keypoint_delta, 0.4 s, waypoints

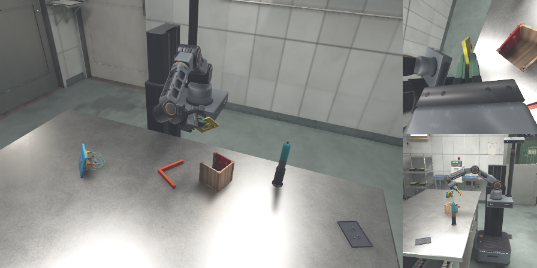R 32 618 1047, 76 48 45, 19 49 -85, 4. Base. Camera 872, 3 54 84, 100 -5 0

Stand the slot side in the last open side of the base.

R531482482451540516455532524 B500500500
